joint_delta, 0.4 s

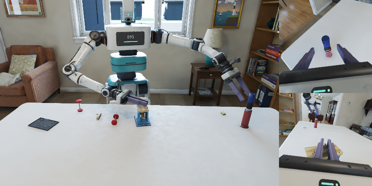R joints 38 41 -75 96 -134 -8 1, 526 7 122, 56 82 -15, 83 -56 4, 15. L joints 76 54 -80 62 -130 51 -131, 700 552 187, 62 35 -71, 48 -88 -1, 89. Torso joints 381. Base. Camera 1511 -280 642, -89 22 -40, 24 97 0

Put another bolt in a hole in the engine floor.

R500500500500500501500497 B500500500
